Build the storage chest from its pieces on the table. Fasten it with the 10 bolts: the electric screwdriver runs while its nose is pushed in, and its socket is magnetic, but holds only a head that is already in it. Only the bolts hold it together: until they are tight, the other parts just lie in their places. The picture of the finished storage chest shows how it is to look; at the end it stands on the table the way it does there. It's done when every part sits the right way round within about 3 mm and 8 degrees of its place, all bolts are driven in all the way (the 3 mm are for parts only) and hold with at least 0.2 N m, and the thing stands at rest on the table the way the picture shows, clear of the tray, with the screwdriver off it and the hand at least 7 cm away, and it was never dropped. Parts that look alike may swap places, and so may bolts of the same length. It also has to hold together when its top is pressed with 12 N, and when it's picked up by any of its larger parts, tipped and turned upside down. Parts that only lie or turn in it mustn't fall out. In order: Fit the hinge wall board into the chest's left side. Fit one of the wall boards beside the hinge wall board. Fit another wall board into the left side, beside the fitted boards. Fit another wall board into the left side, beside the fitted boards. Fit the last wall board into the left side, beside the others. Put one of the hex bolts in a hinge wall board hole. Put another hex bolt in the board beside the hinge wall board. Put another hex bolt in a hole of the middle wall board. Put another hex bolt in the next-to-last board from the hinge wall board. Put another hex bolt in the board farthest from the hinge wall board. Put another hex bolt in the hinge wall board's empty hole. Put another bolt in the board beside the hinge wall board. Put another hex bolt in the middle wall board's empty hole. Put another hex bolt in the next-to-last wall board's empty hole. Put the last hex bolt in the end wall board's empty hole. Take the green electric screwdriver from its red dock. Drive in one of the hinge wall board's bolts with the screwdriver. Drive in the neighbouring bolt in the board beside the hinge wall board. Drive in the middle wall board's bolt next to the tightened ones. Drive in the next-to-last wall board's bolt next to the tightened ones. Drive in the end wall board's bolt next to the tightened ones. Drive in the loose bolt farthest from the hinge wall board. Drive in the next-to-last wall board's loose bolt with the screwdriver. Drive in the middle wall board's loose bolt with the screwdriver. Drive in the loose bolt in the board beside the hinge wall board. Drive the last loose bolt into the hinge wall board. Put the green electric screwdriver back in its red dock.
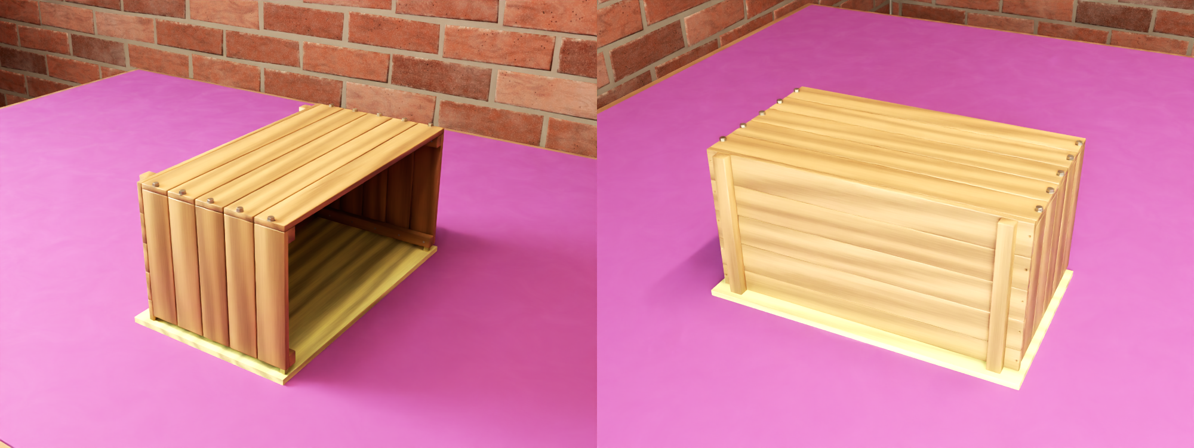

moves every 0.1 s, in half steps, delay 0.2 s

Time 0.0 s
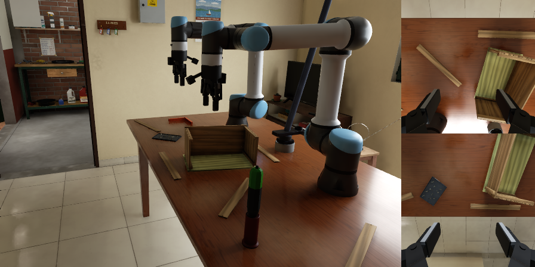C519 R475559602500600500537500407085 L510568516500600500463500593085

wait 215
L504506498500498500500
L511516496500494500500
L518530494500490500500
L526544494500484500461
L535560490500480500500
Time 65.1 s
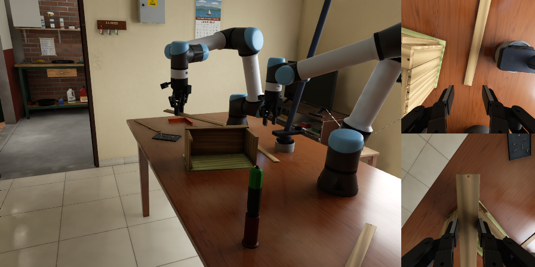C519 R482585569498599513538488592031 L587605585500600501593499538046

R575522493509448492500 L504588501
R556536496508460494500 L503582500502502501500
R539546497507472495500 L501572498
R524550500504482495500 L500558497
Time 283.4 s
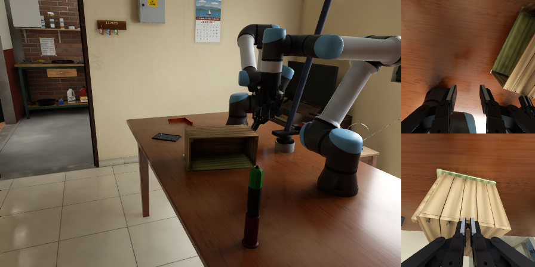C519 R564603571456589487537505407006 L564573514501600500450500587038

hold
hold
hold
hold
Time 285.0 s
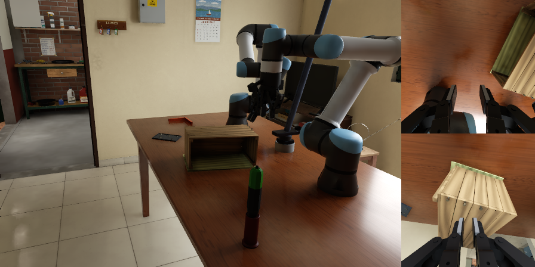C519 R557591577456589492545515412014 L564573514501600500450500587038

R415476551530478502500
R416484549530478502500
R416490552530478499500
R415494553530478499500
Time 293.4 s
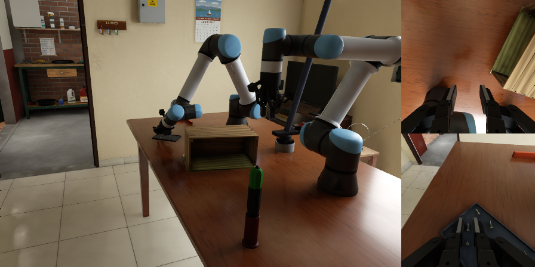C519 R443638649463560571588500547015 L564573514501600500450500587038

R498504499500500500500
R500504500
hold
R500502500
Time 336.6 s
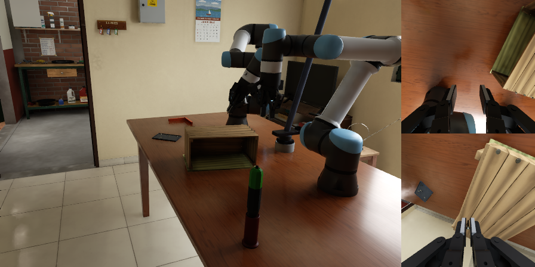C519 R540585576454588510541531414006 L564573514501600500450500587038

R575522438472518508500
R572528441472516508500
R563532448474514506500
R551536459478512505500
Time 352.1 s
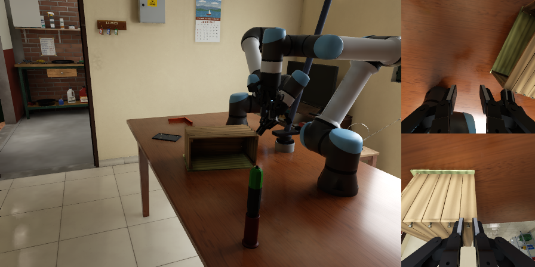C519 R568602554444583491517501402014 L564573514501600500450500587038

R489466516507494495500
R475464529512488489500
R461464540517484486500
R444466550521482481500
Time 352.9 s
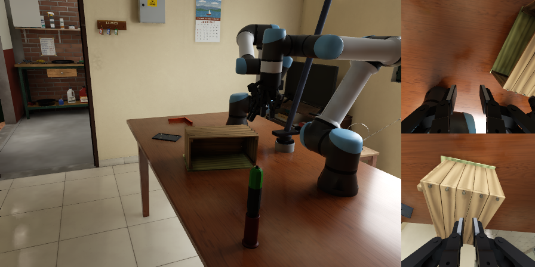C519 R552588570462593499540515410014 L564573514501600500450500587038

R426488565515472476500
R426494565514472478500
R421498564510470479500
R417502566509470484500
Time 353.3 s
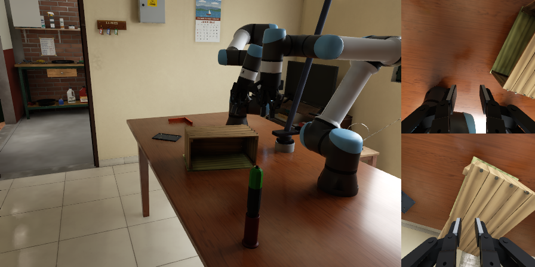C519 R538585583477597502559516421022 L564573514501600501450500587038

R420502569509470487500
R420502569508470491500
R419502567508470497500
R423502566508470499500
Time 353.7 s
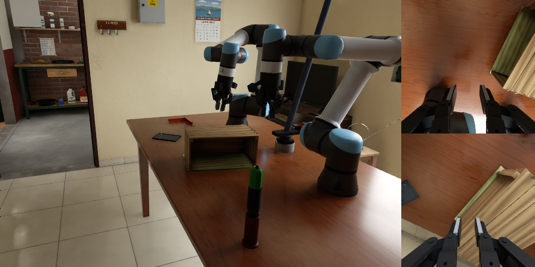C519 R518586599490599504579511440022 L564573514501600501450500587038

R423500563508468499500
R421498561508468499500
R421498564508470499500
R423500568508470499500
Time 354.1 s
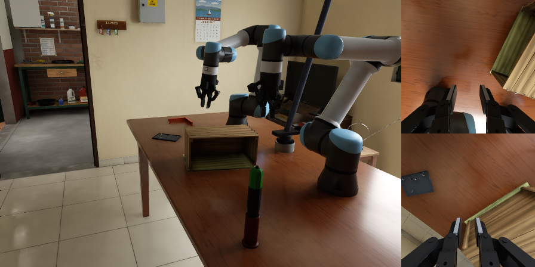C519 R503586612491599506590511459022 L564573514501600500450500587038

R423504566508470499500
R425510560513470500500
R429520558519470503500 L500500500500502500500
R436534553523470507500
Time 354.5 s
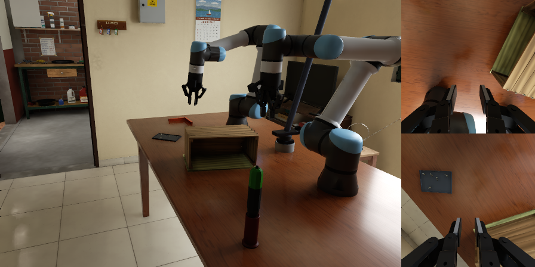C519 R486586626491599509598511481022 L564573514501600500450500587038

R444548547526472509500
R451562542533472510500
R452572541538472511500
R451578539541470511500
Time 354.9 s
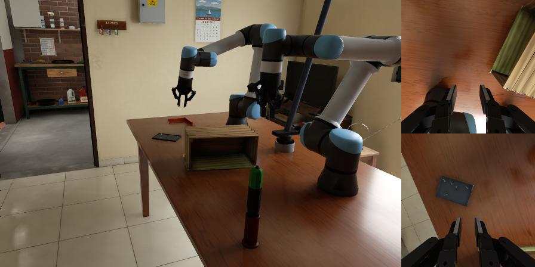C519 R473595637484596523599515505022 L564573514501600500451500587038

R451580539543472508500
R453580539547474506500
R456580536549476505500
R460582534549478505500
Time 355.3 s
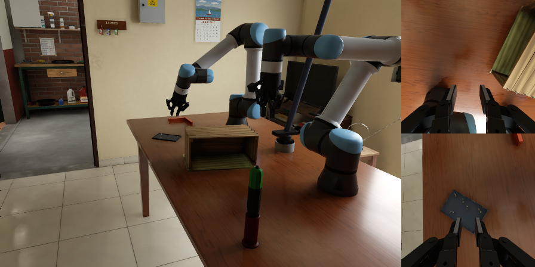C519 R463611647473585546594514531022 L564573514501600500451500587038

R466578531541482504500
R472570523531486503500
R480558514523490504500
R488540508515492505500
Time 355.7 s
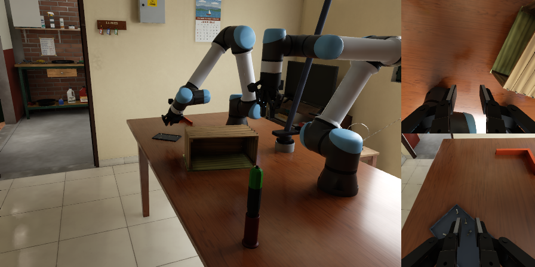C519 R454628654464567565588502547022 L564573514501600500451500587038

R493526502
R497514497
hold
R500502500
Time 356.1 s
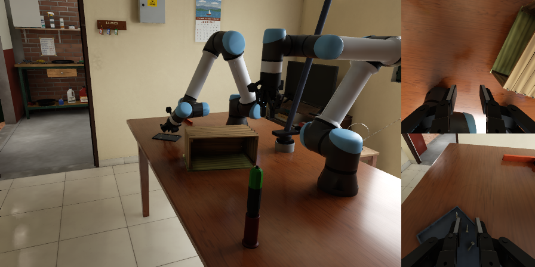C519 R452636656460560569586499551022 L564573514501600500451500587038

hold
R500500500
hold
hold
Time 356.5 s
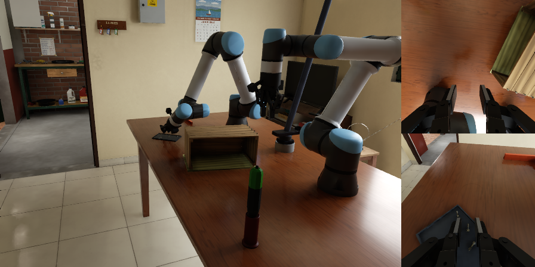C519 R452636656460560569586499551022 L564573514501600500451500587038

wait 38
R500502500500500500488
R500504500
R500506500
R499508502
R499508502
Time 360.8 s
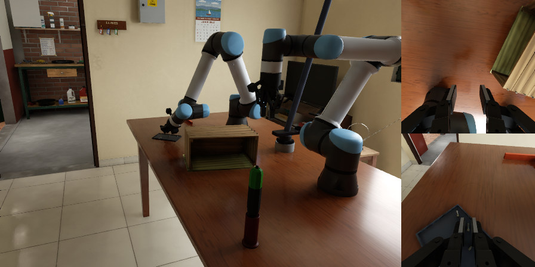C519 R452637656460560569586499551011 L564573514501600500451500587038

R500508500
R501508498
R500506500
R500504500
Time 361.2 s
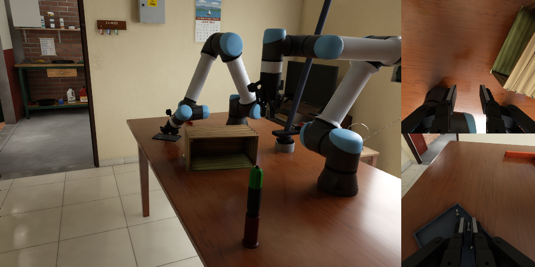C519 R452639656460560569586499551010 L564573514501600500451500587038

hold
R500502500
R500502500
R500504500
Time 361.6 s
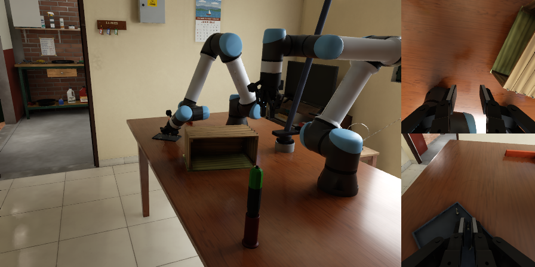C519 R452639656460560569586499551010 L564573514501600500451500587038

hold
R500502500
R500502500
hold
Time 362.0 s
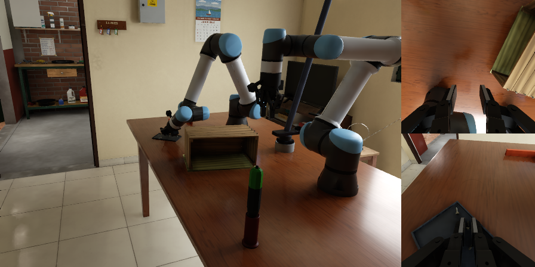C519 R452640656460560569586499551010 L564573514501600500451500587038

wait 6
R500502500500500500490
hold
hold
R500500500
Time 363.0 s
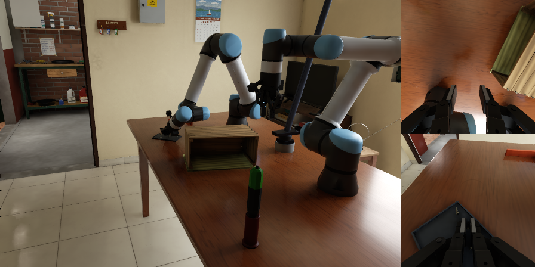C519 R452640656460560569586500551006 L564573514501600500451500587038

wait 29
R500498500
R500492500
R501482496500498497500
R505472488499496492500
R509464474497494485500
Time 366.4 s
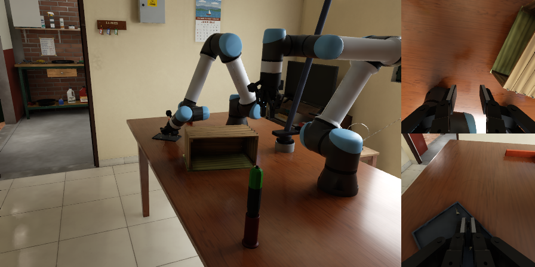C519 R452639656460560569586499551006 L564573514501600500451500587038

R514458459494492476500
R520454443492488467500
R524454429490484457500
R528454418486482451500
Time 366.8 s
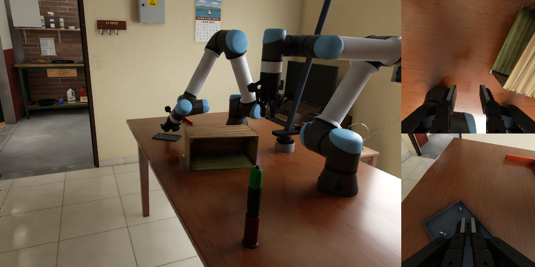C519 R454631649464567565582489556006 L564573514501600500451500587038

R529456414485480450500
R530458413484478452500
R531456408482476450500
R531456411481474452500
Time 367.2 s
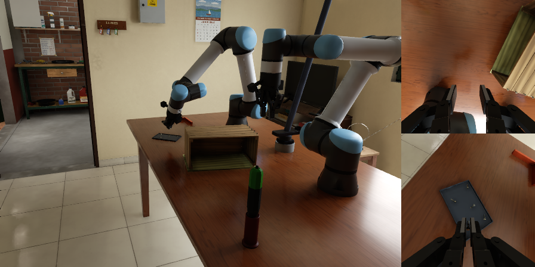C519 R461620629483583553562467571006 L564573514501600500451500587038

R530456413478474452500
R529460414477474454500
R530462413475474455500
R533464412474474457500
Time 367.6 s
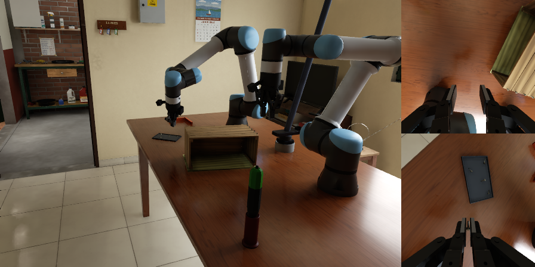C519 R467611612502591541537462585006 L564573514501600500451500587038

R531462411471472460500
R529462411470472461500
R529462414469474463500
R529468420470476464500
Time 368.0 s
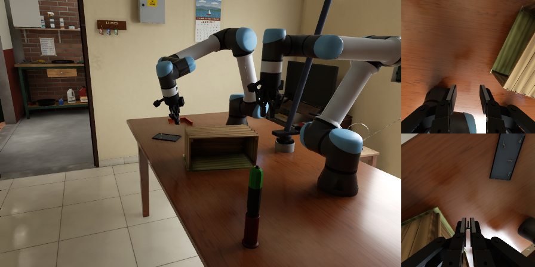C519 R475602590525594523504475597006 L564573514501600500451500587038

R525480431474480469500
R517494449478484476500
R511506465485490484500
R507512480489494491500
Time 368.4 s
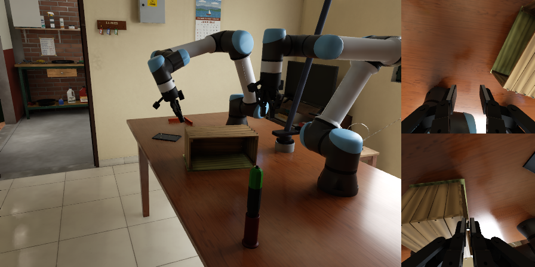C519 R480597577541590512487493599006 L564573514501600500451500587038

R501514490
R497510497
hold
R500502500
